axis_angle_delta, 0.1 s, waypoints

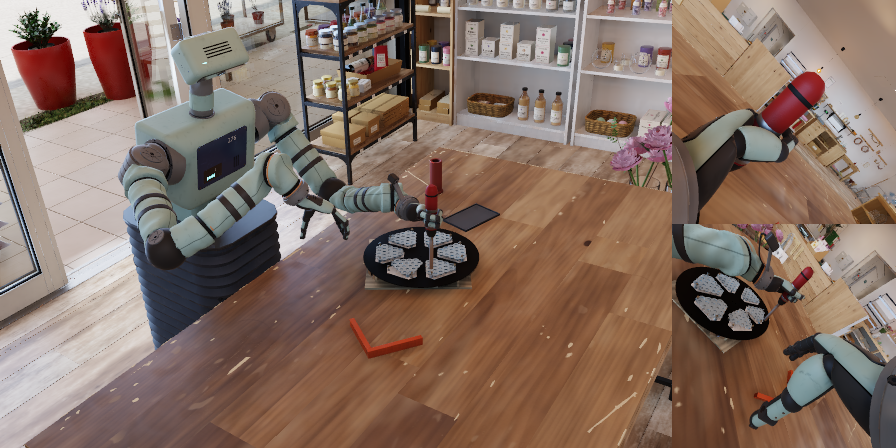R 542 -100 217, 1 0 -100, 82 57 1, 81, tips 13 -11 103, 18 87 105, 3 89 105. L 726 70 207, 50 -86 5, -86 -50 10, 0, tips 30 -54 86, 17 -31 58, 4 -31 56. Base. Camera 1442 -1170 1007, -55 68 -48, 80 60 -7

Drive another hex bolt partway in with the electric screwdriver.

right position: -0.1 0.0 0.0; thumb: 0.0 0.0 0.0; index: 0.0 0.1 -0.1; middle: 0.0 0.0 0.0
left position: -0.1 0.1 -0.3; rotation: 0.90 0.09 -0.42 0.4; thumb: -0.1 -0.2 0.0; index: 0.2 -0.8 -1.0; middle: 0.0 -0.8 -0.7
base: 0.0 0.0 0.0
